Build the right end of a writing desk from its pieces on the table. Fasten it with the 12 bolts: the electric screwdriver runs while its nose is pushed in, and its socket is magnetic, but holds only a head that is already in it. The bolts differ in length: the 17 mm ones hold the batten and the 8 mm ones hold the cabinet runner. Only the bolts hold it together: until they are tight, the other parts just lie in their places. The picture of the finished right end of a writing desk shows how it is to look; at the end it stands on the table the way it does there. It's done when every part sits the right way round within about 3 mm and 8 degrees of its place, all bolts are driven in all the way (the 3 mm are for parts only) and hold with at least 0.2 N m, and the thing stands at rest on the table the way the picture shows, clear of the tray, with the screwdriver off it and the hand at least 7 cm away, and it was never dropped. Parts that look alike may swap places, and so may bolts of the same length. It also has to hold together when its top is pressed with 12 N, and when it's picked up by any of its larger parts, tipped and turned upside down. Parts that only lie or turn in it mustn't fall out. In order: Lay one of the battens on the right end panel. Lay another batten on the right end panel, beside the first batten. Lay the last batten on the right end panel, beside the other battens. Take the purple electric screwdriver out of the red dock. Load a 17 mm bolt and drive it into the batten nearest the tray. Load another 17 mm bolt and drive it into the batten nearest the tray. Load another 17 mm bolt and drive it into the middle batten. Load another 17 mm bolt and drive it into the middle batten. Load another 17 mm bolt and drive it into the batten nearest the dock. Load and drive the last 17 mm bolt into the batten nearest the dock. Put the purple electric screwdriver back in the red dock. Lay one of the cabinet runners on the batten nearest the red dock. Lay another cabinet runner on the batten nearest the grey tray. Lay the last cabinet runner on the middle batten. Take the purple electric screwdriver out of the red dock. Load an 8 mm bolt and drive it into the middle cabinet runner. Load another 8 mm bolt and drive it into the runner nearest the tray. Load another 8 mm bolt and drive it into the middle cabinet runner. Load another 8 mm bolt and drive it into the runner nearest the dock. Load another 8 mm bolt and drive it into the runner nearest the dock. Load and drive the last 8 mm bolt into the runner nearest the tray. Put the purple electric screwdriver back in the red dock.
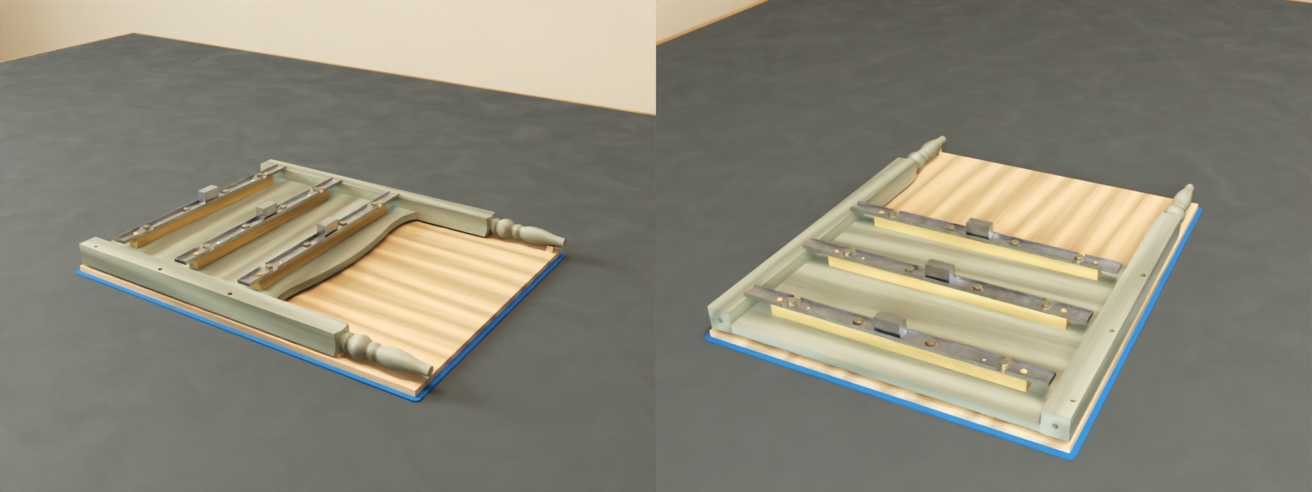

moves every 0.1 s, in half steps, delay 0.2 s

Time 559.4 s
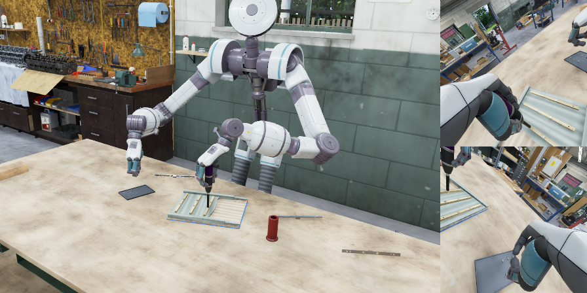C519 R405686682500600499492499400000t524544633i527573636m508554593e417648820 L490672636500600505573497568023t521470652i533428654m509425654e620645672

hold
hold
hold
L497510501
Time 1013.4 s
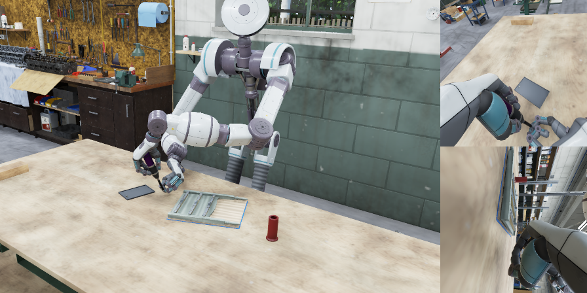C519 R438701669442553438564483425000t525550633i528566635m509555584e433668833 L428669660532591529594465507022t520469653i535428654m509424654e544628668

Rt501508496i501493496m500500498 L504500500512534512500
Rt501509496m500500498 L506498501510530511500
Rt501508496m500500498 L502498501501504503500
Rt500505498i501496498m500500499 L499500502494480493500
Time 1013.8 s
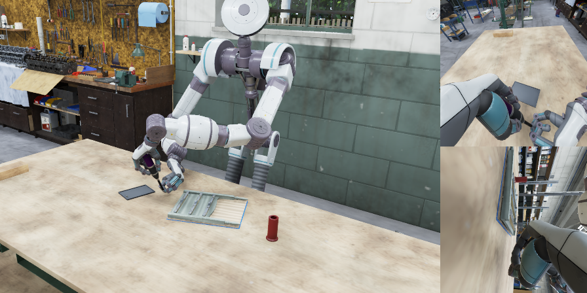C519 R438701669442553438564483425000t525550633i528566635m509555581e433668833 L428669660531591528594474480022t521469653i535428654m509425654e541627669

Rt500503499i500498499m500500502 L499500502490468489500
Rm500499504 L501500503490464489500
Rt500503498m500499505 L502500501490464489500
L501500498490464489500
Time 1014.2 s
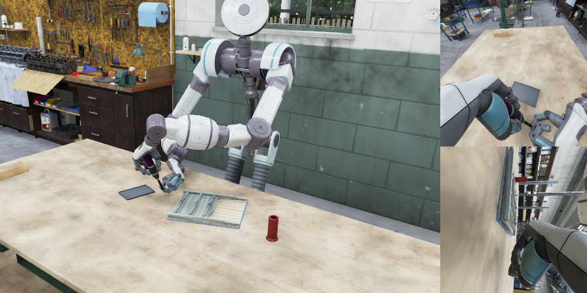C519 R438701669442553438564483425000t525550633i528566635m509555580e433668833 L428669660531590529595470491022t521469653i535428654m508425654e543628669

Rm500500502 L501500498488464488500
Rt500504498 L500500500488464488500
L500500500489466491500
Rt500503498 L500500500489466491500
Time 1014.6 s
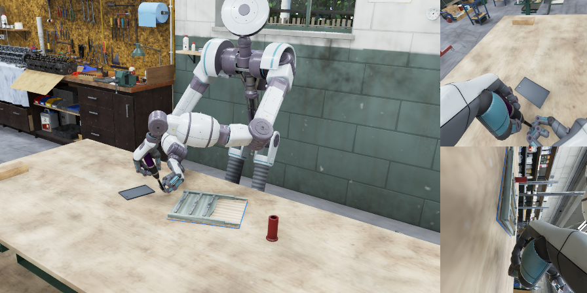C519 R438701669442553438564483425000t525550633i528566635m509554585e433668833 L428669660531590530590462521022t521469653i535428654m508425654e545628668

Rm500500501 L502500501488464488500
L500500500488464488500
L500500500490464489500
L500500500492470490500
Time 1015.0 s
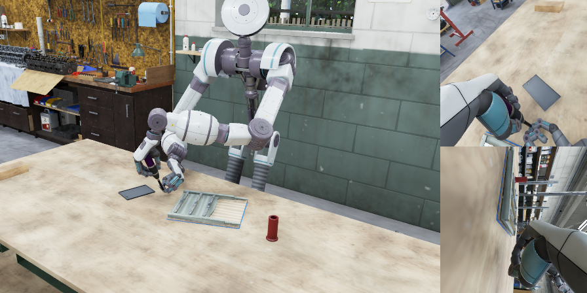C519 R438701669442553438564483425000t525550633i528566635m509554586e433668833 L428670660531590530578458546022t521469653i535428654m508425654e543628669

L500498500497494497500
L501498503504518506500
L501500503510532511500
L502500501512534512500
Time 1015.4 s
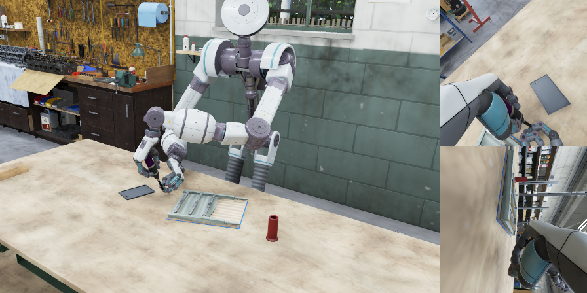C519 R438701669442553438564482425000t525550633i528566635m509554586e433668833 L428669659531590530570457556022t521469653i535428654m508425654e543628669

L502498501513534510500
Rt499504498 L502498501511532509500
Rt499505498m500500499 L501500503506520507500i496515494
Ri500497498
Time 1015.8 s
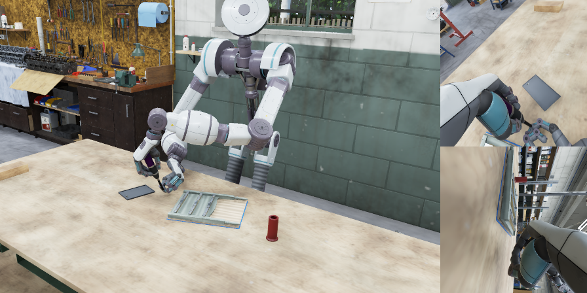C519 R438701669442553438564483425000t525550633i528566635m509554586e433668833 L428669660531590530585459533022t521469653i535428654m508425654e544628669

Rt499506497i501496498m500500498
Ri501495498m500500498
Rt499507496i501495497m500501497 L500500500
Rt500507496i501494497
